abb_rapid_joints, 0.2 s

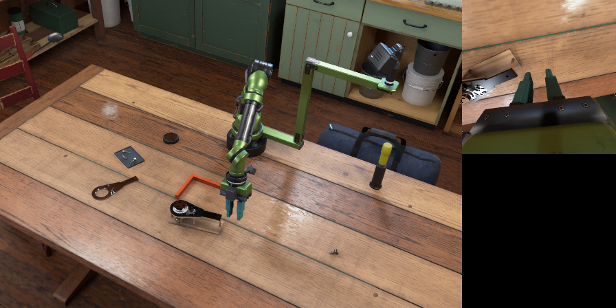R joints -39 31 -22 96 7 49 -7, 460 193 105, 22 12 -97, -5 99 11, 28. Camera 1486 705 1348, -67 -35 -65, -49 87 3
MoveAbsJ [-38.5,31.0,-21.8,96.0,6.5,49.0,-7.5], vmax, fine, tool0;
g_MoveTo 27.8;

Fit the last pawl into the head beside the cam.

MoveAbsJ [-39.4,29.8,-18.1,97.5,4.3,44.2,-15.4], vmax, fine, tool0;
g_MoveTo 45.8;
